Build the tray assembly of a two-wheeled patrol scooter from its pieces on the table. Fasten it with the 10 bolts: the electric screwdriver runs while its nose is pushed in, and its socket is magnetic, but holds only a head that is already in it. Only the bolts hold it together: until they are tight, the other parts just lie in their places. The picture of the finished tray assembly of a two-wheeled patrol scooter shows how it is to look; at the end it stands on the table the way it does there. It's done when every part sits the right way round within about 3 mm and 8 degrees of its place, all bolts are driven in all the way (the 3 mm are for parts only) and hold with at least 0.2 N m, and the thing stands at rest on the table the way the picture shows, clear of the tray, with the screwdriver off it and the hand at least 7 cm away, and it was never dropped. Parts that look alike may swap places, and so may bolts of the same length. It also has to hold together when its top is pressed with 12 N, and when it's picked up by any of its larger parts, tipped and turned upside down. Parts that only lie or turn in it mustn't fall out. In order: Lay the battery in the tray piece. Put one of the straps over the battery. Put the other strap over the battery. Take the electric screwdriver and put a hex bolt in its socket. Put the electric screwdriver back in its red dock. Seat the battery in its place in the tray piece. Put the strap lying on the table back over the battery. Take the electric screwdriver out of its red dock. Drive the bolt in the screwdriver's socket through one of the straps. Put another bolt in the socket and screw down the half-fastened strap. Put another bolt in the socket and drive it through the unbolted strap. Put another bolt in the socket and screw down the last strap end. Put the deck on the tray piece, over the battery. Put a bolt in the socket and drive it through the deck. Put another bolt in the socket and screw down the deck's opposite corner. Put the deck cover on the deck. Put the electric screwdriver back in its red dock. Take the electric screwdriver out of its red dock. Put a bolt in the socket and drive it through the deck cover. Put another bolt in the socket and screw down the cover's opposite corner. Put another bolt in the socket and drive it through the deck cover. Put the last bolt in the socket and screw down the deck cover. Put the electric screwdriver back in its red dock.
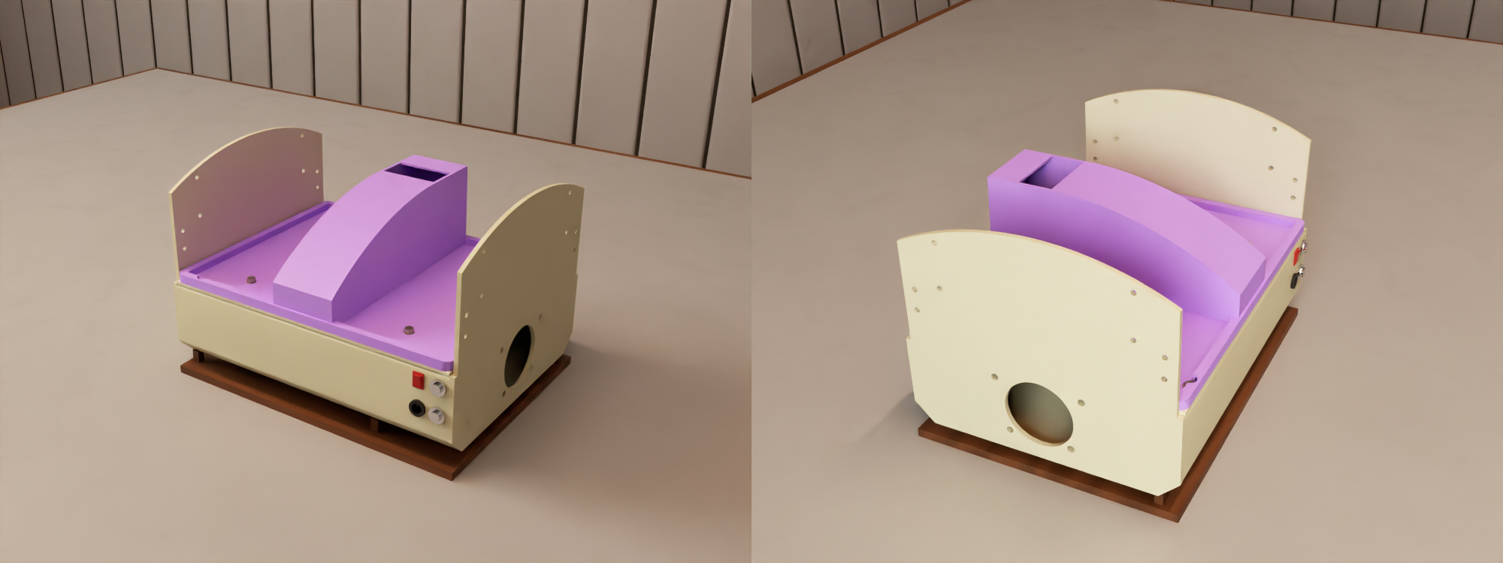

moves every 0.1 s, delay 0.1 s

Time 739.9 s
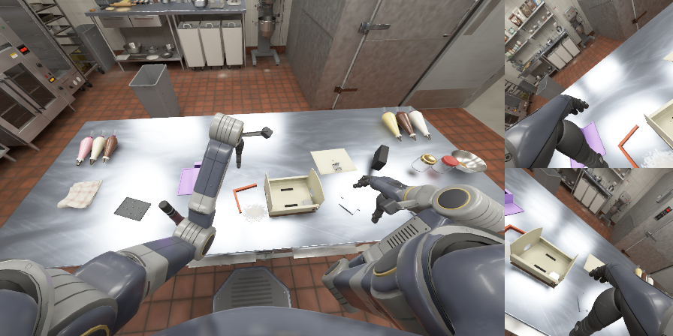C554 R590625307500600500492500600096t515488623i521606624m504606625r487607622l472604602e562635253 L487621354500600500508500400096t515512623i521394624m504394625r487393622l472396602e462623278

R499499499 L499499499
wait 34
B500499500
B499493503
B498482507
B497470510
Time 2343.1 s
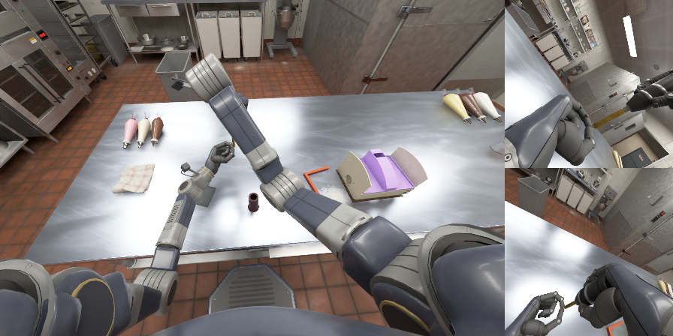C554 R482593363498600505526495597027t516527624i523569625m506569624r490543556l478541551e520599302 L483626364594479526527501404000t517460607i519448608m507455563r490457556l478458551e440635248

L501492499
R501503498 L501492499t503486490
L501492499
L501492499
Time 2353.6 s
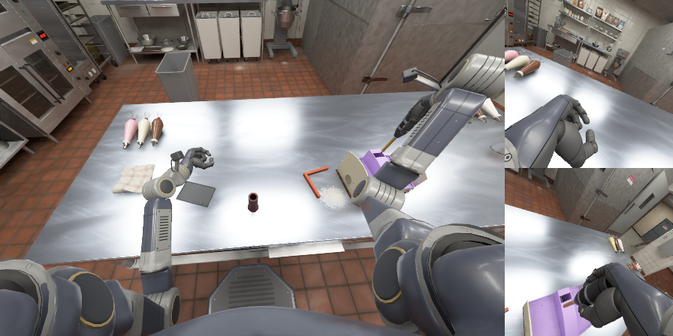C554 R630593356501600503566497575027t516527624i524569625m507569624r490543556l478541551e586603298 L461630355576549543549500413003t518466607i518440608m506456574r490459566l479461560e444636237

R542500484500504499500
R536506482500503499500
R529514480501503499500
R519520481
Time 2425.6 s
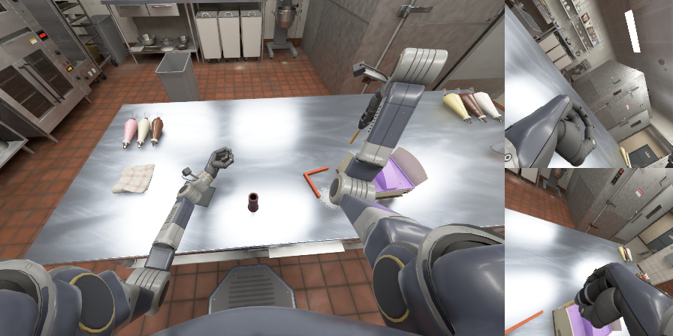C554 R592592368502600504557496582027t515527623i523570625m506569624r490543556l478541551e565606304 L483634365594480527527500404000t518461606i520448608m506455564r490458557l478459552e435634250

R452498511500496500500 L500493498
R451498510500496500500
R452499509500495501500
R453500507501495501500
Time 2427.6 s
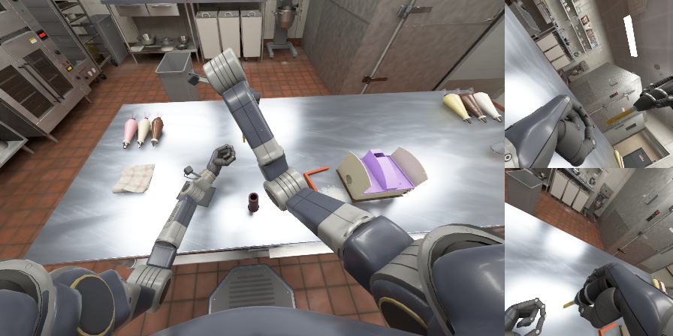C554 R488594366501600506527494596027t516527624i523570625m506569624r490543556l478541551e521600301 L484632365594479527527501404000t518461606i520448608m506455564r490458557l478459552e435634250

R490501489
R497499496
hold
hold
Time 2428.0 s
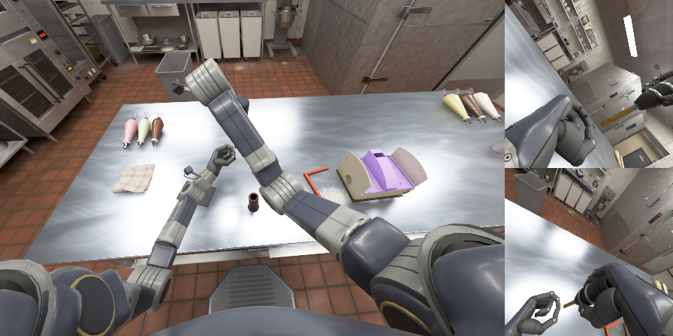C554 R484595363501600506526494596027t515527623i523570625m506569624r490543556l478541551e520601300 L484632365594479527527501404000t518461606i520448608m506455564r490458557l478459552e435634250

hold
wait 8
Rt504529489
hold
Rt503529489
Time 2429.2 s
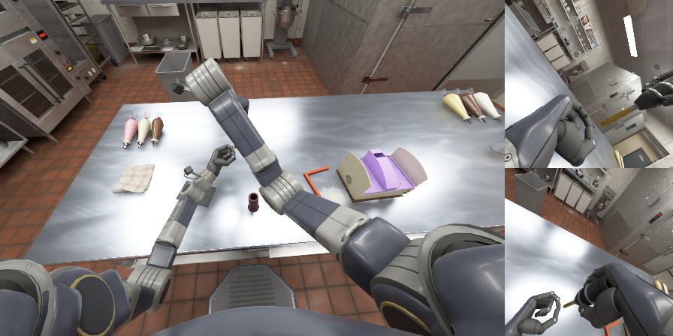C554 R484595363501600506526494596027t516527624i523570625m506569624r490543556l478541551e520601301 L484632365594479527527501404000t518461606i520448608m506455564r490458557l478459552e435634250

hold
hold
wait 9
Rt501529489
hold
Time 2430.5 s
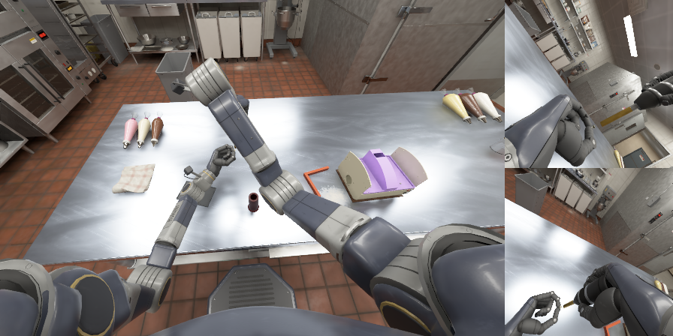C554 R484595363501600506526494596027t516527624i523570625m506569624r490543556l478541551e520601301 L484632365594479527527501404000t518461606i520448608m506455564r490458557l478459552e435634250

hold
L502497498500500499500
L503495498501500498500
Rt503529489 L503494498
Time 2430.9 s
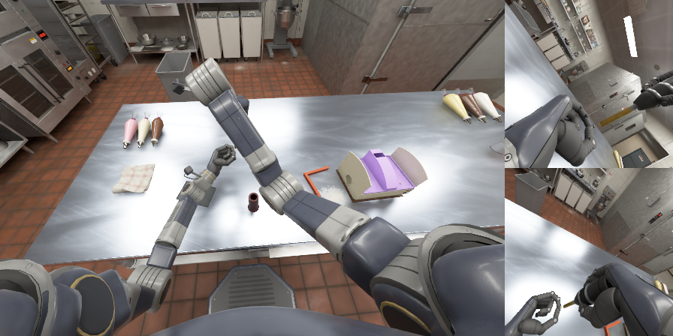C554 R484595363501600506526494596027t515527624i523570625m506569624r490543556l478541551e520601301 L484631365594477527527501404000t518461606i520448608m506455564r490458557l478459552e436634250

L502495499
L501496499
hold
hold
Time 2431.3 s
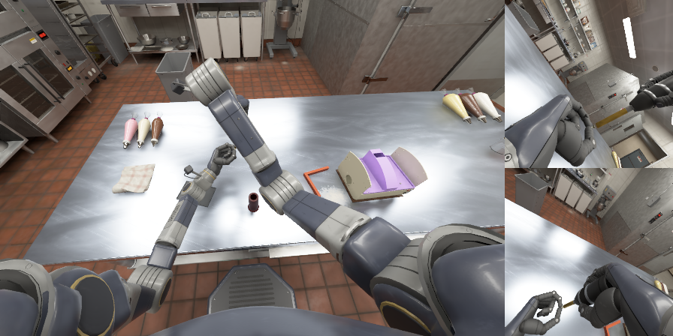C554 R484595363501600506526494596027t516527624i523570625m506569624r490543556l478541551e520601301 L485629365594477526527501404000t518461606i520448608m506455564r490458557l478459552e436634249

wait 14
L501497499
L501495499
L501494499
L501494499
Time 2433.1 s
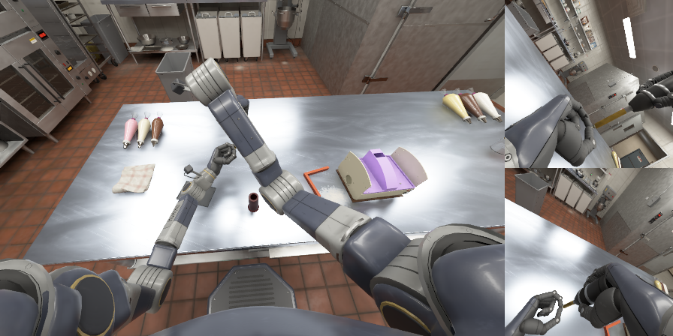C554 R484595363501600506526494596027t516527624i523570625m506569624r490543556l478541551e520601301 L485628365594477526527501404000t518461606i520448608m506455564r490458557l478459552e436634249

L501495499
L501495499t500497498
L502494499
hold
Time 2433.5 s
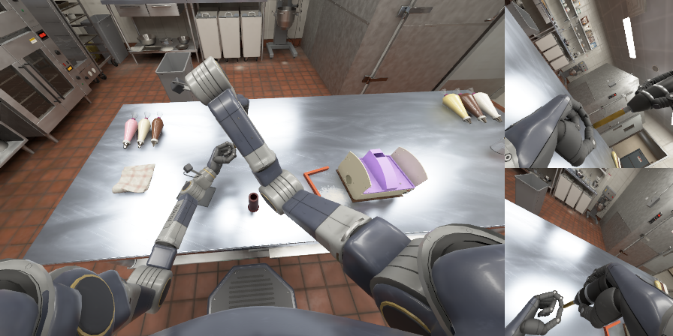C554 R484594363501600506526494596027t516528623i523570625m506569624r490543556l478541551e520600301 L485627365594477527528501404000t518461606i520448608m506455564r490458557l478459552e436634249

L501496499501501501500i500503499
L501498499
Rm500486495 L501502500
L501506500
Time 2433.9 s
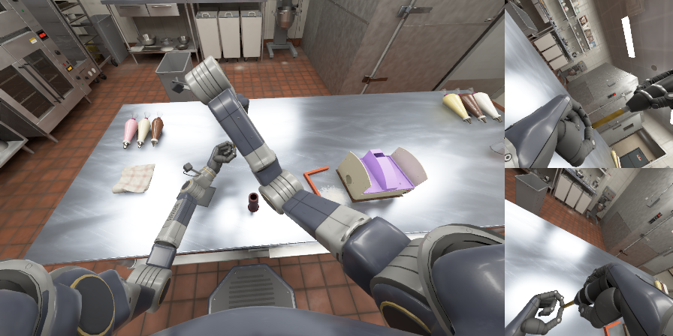C554 R484594363501600506526494596027t516528623i523570625m506569624r490543556l478541551e520600301 L485627365594477526527502404000t517461605i519448608m506455564r490458557l478459552e435634250

L500508499
L500507498i501504498
Lt501496499
hold
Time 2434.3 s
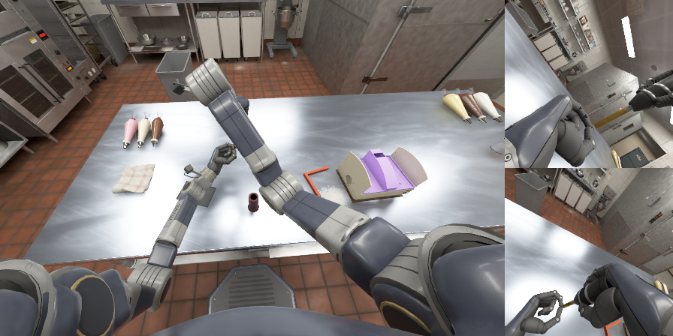C554 R484595363501600505526495596027t516528623i523570625m507569624r490543556l478541551e520601300 L485630365594477526527502404000t517461605i519449608m506455564r490458557l478459552e436634250

hold
hold
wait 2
L501499499
hold
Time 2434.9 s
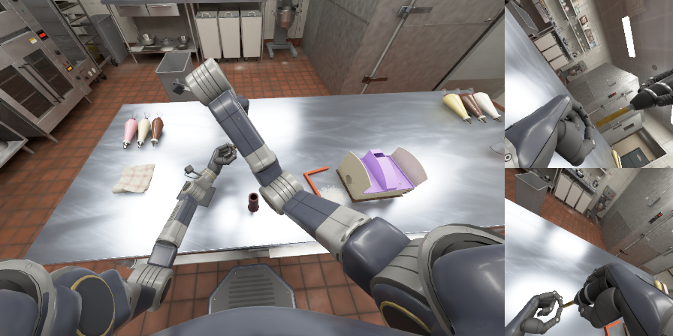C554 R484595363501600506526494596027t516528623i523570625m507569624r490543556l478541551e520601301 L485630365594477526527502404000t517461606i519449608m506455564r490458557l478459552e436634250

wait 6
L500499499
L499498498
L498498498500500499500
L499497499
hold
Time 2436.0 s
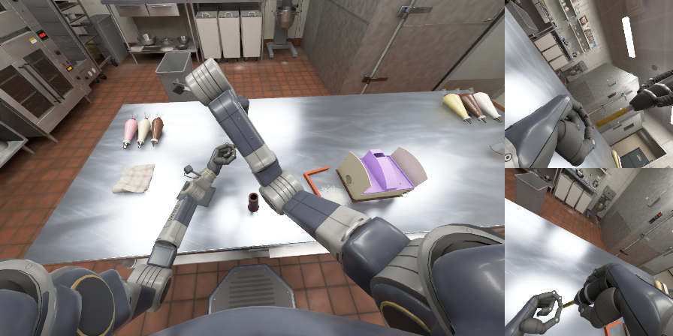C554 R484595363501600506526494596027t516528623i523570625m507569624r490543556l478541551e520601301 L484629365594477526527501404000t517461606i519449608m506455564r490458557l478459552e436634250

L501498499
hold
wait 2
Lt501497498
Rt503528489
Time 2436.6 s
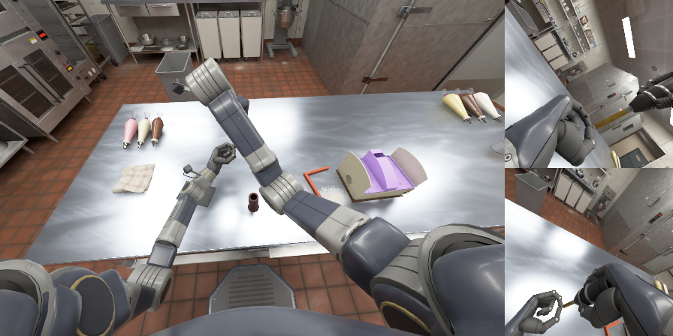C554 R484595363501600506526494596027t516528623i523570625m507569624r490543556l478541551e520601301 L484629365594477526527501404000t517461606i519449608m506455564r490458557l478459552e436634250

Lt501495497i501506496
Lt502490494i502510493m500501501r500500501
Lt502487492i502513490m500501500r499500500
Li503513490m500500499r499499499l500500499
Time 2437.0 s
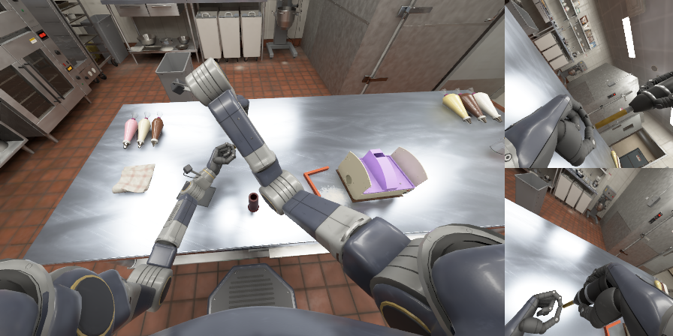C554 R484595363501600506526494596027t516527623i523570625m507569624r490543556l478541551e520601301 L484629365594477526527501404000t517461606i519449608m506456565r490458558l478459552e436634250

Lt502486492
Lm500499498
hold
Lr500500499
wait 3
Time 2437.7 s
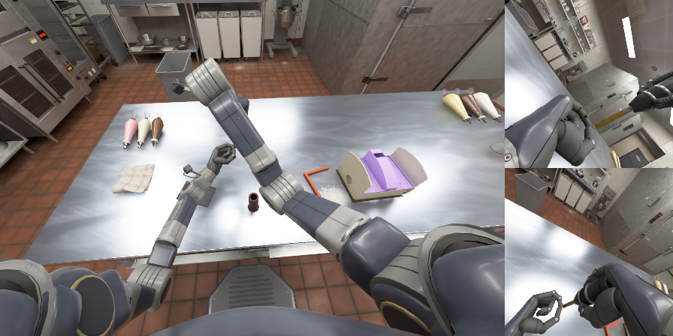C554 R484595363501600506526494596027t516527623i523570625m507569624r490543556l478541551e520601301 L484629365594477526527501404000t517460606i519449608m507455563r490457556l478459551e436634250

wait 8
Li503514490
hold
hold
hold
L501498498500500501500
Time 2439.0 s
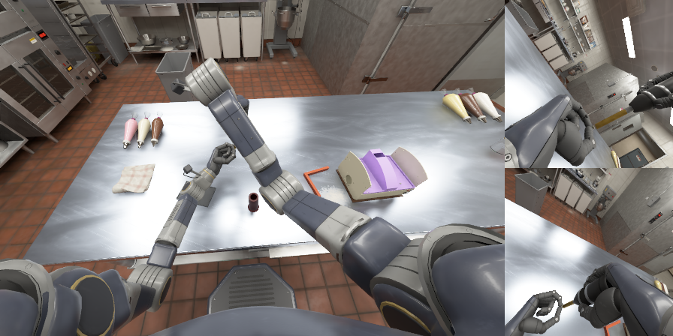C554 R484595363501600506526494596027t516527623i523570625m507569624r490543556l478541551e520601301 L484629365594477526527501404000t517460606i519449608m506455563r490457556l478459551e436634250

L500498497
L500497497
L500495498
L500494499
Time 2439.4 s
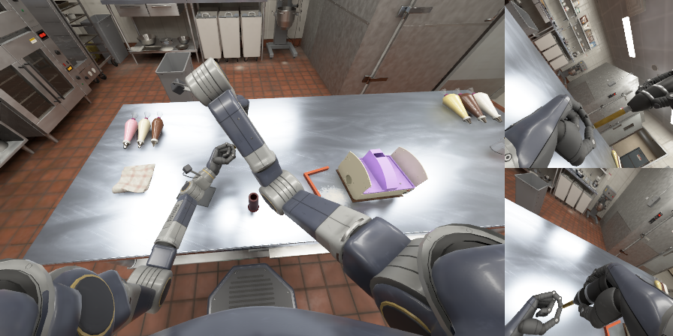C554 R484595363501600506526494596027t516527623i523570625m507569624r490543556l478541551e520601301 L484628364594478526527501404000t517460606i519449608m506455563r490457556l478459551e436634249

L500494499
L501493498500500500500
L502492498
L502492499
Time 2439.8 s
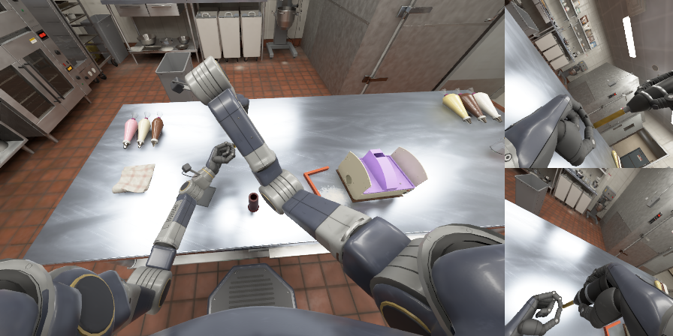C554 R484594363501600506526494596027t516528623i523570625m507569624r490543556l478541551e520600301 L484626364594478526527501404000t517460606i519449608m506455563r490457556l478459551e436634249

L501492499
L501492499
L501493499t502488493i502511492
L501493498
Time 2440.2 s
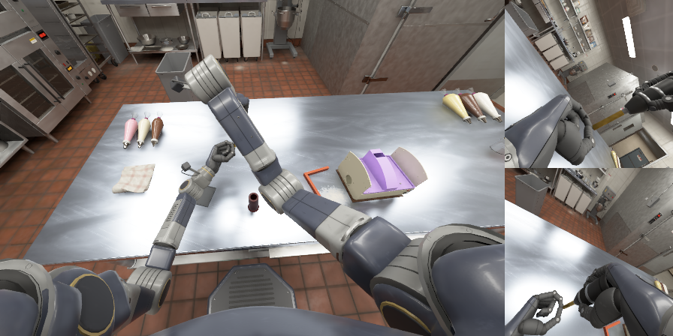C554 R484594363501600506526494596027t516528623i523570625m507569624r490543556l478541551e520600301 L484625364594477526527501404000t517458606i520450608m507455563r490457556l478459551e435634249

L501493498
Lt502489494i502510493m500500501
L502496499
L502500499r500500501
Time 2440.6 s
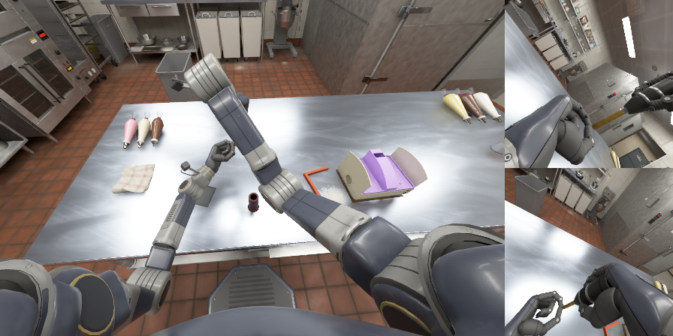C554 R484593363500600506526494596027t516528623i523570625m507569624r490543556l478541551e520600301 L484624364594477526527501404000t517458606i519449608m507455563r490457556l478459551e435634249

L502502499
L502503499t502490494
L501503499
Rm499485494 Ll501500501
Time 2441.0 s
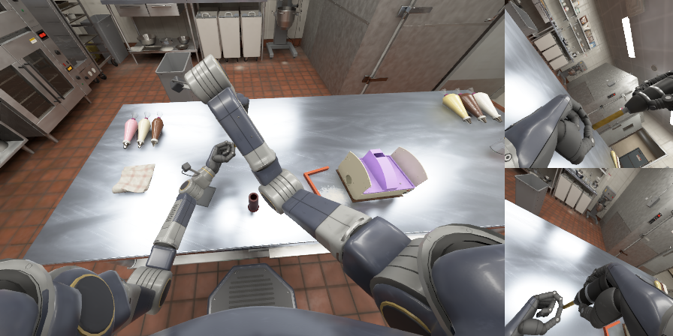C554 R484594363501600506526494596027t516528623i523570625m507569624r490543556l478541551e520600301 L484626364594477526527501404000t517458606i519449608m507455563r490457557l478459551e436634249

Rt504528489
hold
Lm500501501
hold
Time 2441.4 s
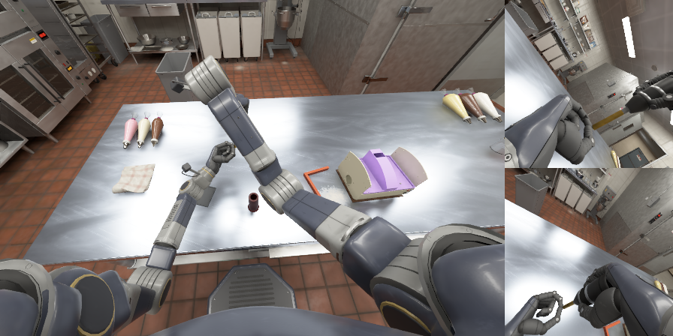C554 R484594363501600506526494596027t517527623i523570625m506569624r490543556l478541551e520600301 L484626364594477526527501404000t517458606i519450608m507455563r490457557l479459552e436634249

Rt502528490 Lm500500501
L501500499t502492495i502509494
L501506498t502494496i502507495
Rt501528490 L500511498t501495497i501505496
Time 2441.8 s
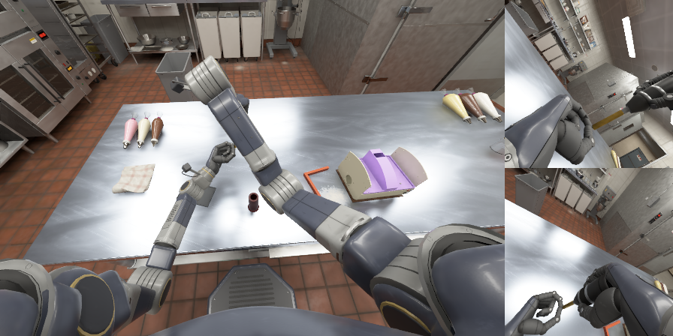C554 R484595363501600505526495596027t517527624i523570625m506569624r490543556l478541551e520600301 L484627364594477526527501404000t517458606i519450608m507455564r490457557l479459552e436634249

Rt501528489 L500512499t501496498i501505497
Rm500486495 L501509499t501497498i501504497
L501504499i501504498
Lt501498499i501503498
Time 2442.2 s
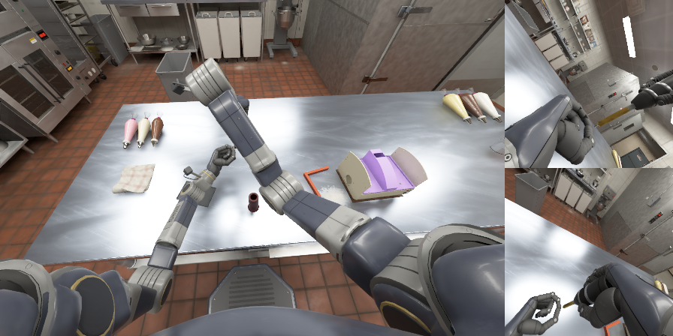C554 R484595363501600506526494596027t517527624i523570625m506569624r490543556l478541551e520601300 L484631364594477526527501404000t517458606i519450608m507455564r490457557l479459552e436634249

hold
Rt501528489 Lm500500501r500501501l500501501
Lt501498499i500502498m500501502
Lr500501502l500501501
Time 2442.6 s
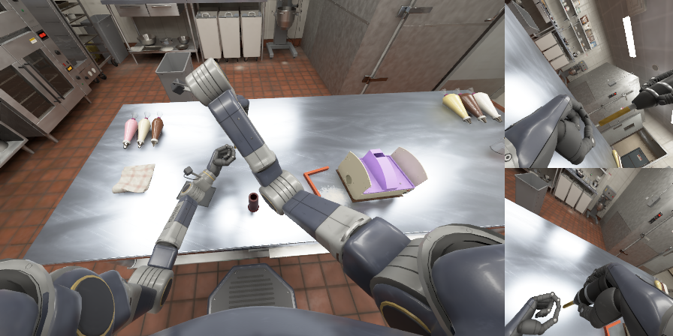C554 R484595363501600506526494596027t517527624i523570625m506569624r490543556l478541551e520601301 L484631364594477526527501404000t517458606i520450608m507456565r490458558l478459553e436634249

Lt501499499l501500501
Rt501528489m500486494 Li500502499m500500501
hold
Lm500500501l500500501
hold
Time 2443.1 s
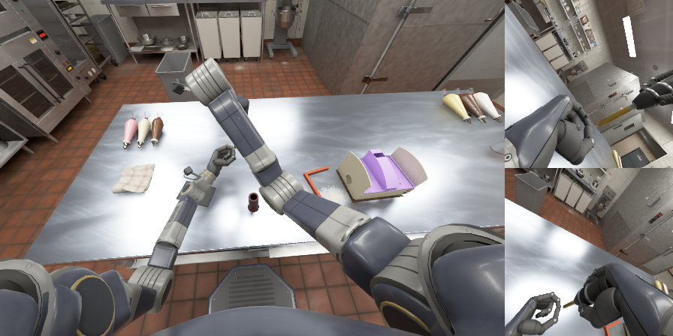C554 R484595363501600506526494596027t516527623i523570625m506569624r490543556l478541551e520601301 L484631364594477526527501404000t517458606i519449608m507456567r490459560l479459554e436634249

Lr500500501
hold
Lm500500501
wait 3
Rt501528489
hold
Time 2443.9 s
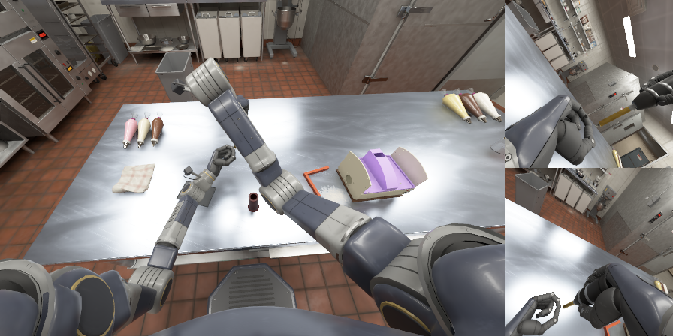C554 R484595363501600506526494596027t516527623i523570625m506569624r490543556l478541551e520601301 L484631364594477526527501404000t517459606i519450608m507456568r490459561l479460554e436634249

hold
hold
hold
hold
hold
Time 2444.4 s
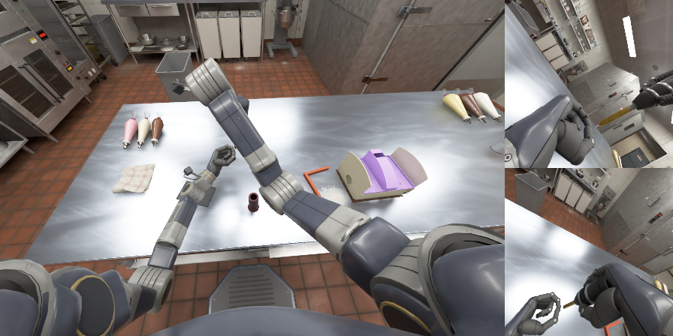C554 R484595363501600506526494596027t515527623i523570625m506569624r490543556l478541551e520601301 L484631364594477526527501404000t517459606i519450608m507456568r490459561l479460554e436634249

hold
hold
hold
hold
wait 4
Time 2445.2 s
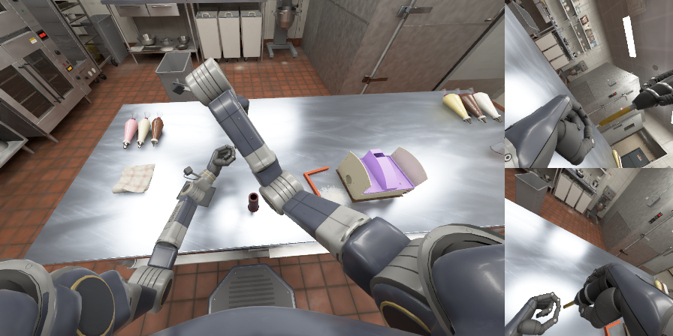C554 R484595363501600506526494596027t515527623i523570625m506569624r490543556l478541551e520601301 L484631364594477526527501404000t517459606i519450608m507456568r490459561l479460554e436634249

hold
hold
hold
hold
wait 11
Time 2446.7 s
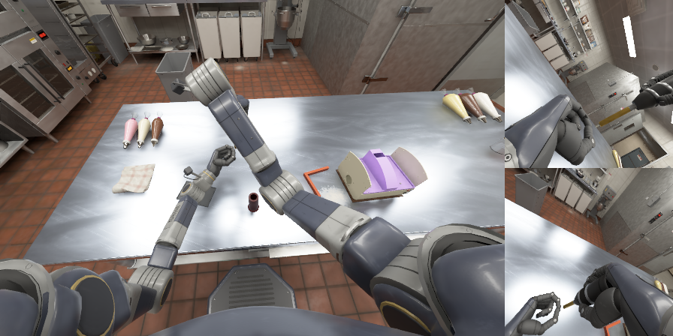C554 R484595363501600506526494596027t515527623i523570625m506569624r490543556l478541551e520601301 L484631364594477526527501404000t517459606i519450608m507456568r490459561l479460554e436634249

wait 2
R509499501 L495498496498498505500e495500494
R519499505 L488497492496496512500
R526498508 L484496490495495516500t501499500i500501499m500500501r500500501l500500501
R529498509 L483495490494494518500t501502501i500497500m500500502r500500502l501501502
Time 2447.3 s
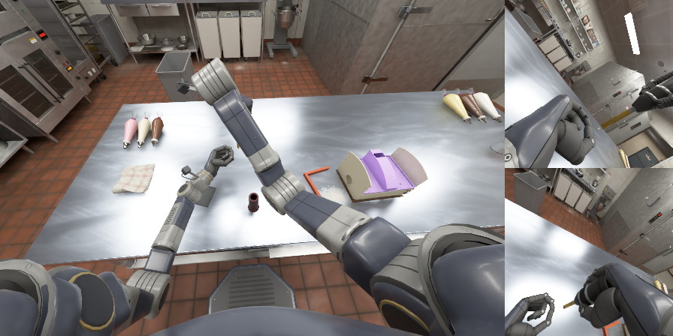C554 R489595364501600506526494596027t515527623i523570625m506569624r490543556l478541551e524602301 L481631362595490530531500405000t517459606i519449608m507456568r490459561l479460555e436635243

R530498509 L482495490494494519500t500504501i499494500m500501504l500501504e498501485
R530497509t502528490 L482495490493494519500t500508501i499491500r500500502l500501504
R531496509 L482497490492493519500m500500503r500500502e501500491
R532495508 L481497489491493519500r500500502
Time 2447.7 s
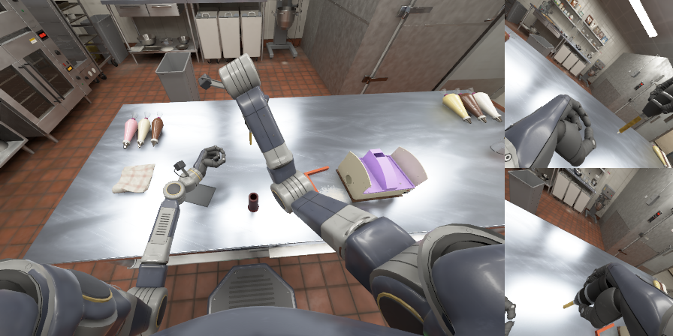C554 R502595369501600506526494596027t515527624i523570625m506569624r490543556l478541551e530604303 L472630359590520539540501408000t517464606i518442608m507457572r490459563l478461559e437635237

R537496508 L481497490491494518500i500499500m499499502
R544498508 L483498491491494517500r500501501
R549499507t503529489 L488498494494495512500r500501501
R550499506500500500500 L494499497497498505500
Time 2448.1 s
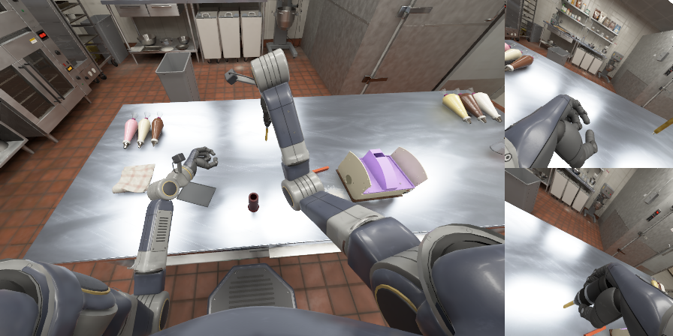C554 R520594374501600506526494596027t515527624i523569625m506569624r490543556l478541551e539606305 L464630355577547543549500413003t517466607i518440608m506457574r490459565l478461559e438636236

R548499503 Lr500500501
R547497500
R547496499
R547497499
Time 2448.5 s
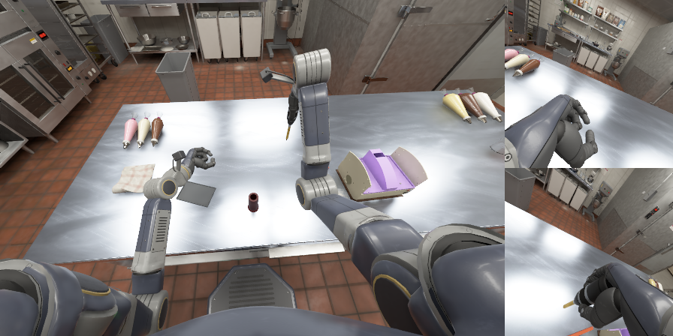C554 R541594375501600505526495596027t516527624i523569625m506569624r490543556l478541551e548607305 L463630355576549543549500413004t517467607i518440608m506457574r490460566l478461559e437635236

R547498498
R546497496
R547497494
R549496493
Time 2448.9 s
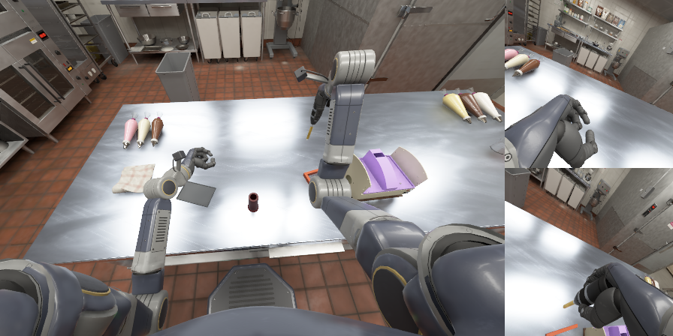C554 R562593375501600505526495596027t516527624i523569625m506569624r490543556l478541551e557608304 L463630355576549543549500413004t517467607i518440608m506457574r490459566l478461559e437635237

R548496492
R545496490
R543497488
R544497488
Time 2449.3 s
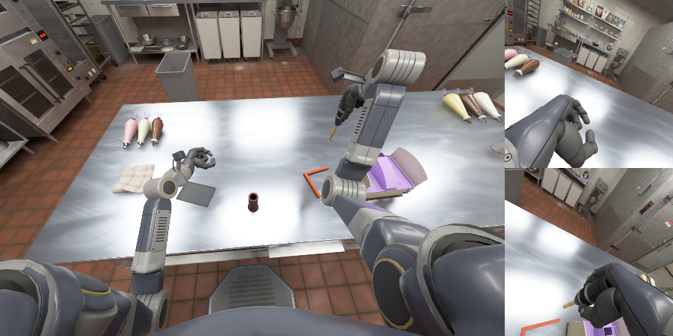C554 R583593371500600505526495596027t516527624i523569625m506569624r490543556l478541551e566607304 L463630355576549543549500413004t517467607i518440608m506457574r490459566l478461559e437635237

R545498489
R544498490
R542501490
R539507489
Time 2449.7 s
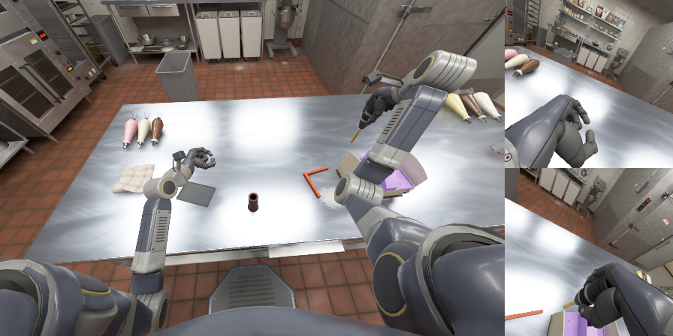C554 R603593367500600505526495596027t516527624i523569625m506569624r490543556l478541551e575605302 L463630355576549543549500413004t517467607i518440608m506457574r490459566l478461559e436635237

R531515491
R520524494
R510530497
R503531498
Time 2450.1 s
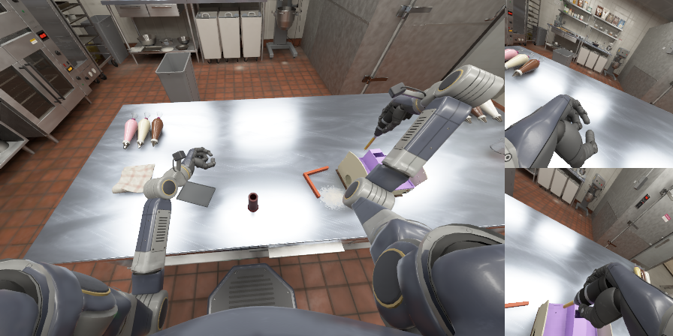C554 R616602364500600505526495596027t516527624i523569625m506569624r490543556l478541551e577610297 L463630355576549543549500413004t517467607i518440608m506457574r490459566l478461559e436635237

R500526498
R499519497
R499511497
hold
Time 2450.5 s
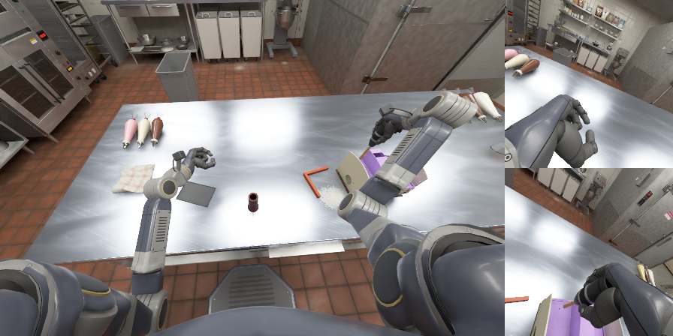C554 R616613364500600505526495596027t516527624i523569625m506569624r490543556l478541551e575616292 L463630355576550543549500413004t517467607i518440608m506457574r490459566l478461559e436635237

R499498499499500500500
hold
hold
hold
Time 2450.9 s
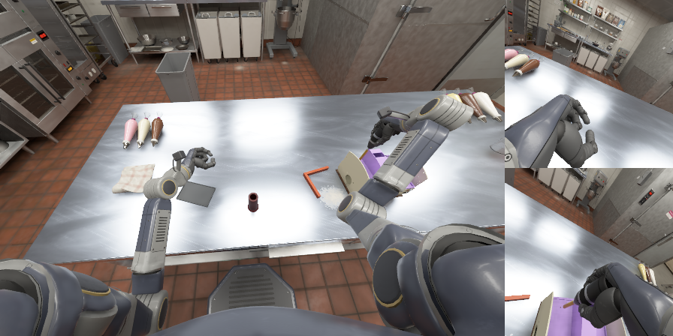C554 R616614364500600504526496596027t516527624i523569625m506569624r490543556l478541551e575615293 L463630355576549543549500413004t517467607i518440608m506457574r490459566l478461559e436635237

hold
hold
hold
hold
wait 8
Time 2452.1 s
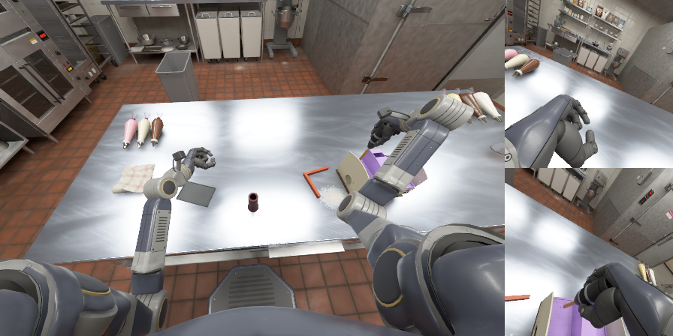C554 R616614364500600504526496596027t516527624i523569625m506569624r490543556l478541551e575615293 L463630355576549543549500413004t517467607i518440608m506457574r490459566l478461559e436635237

hold
hold
hold
hold
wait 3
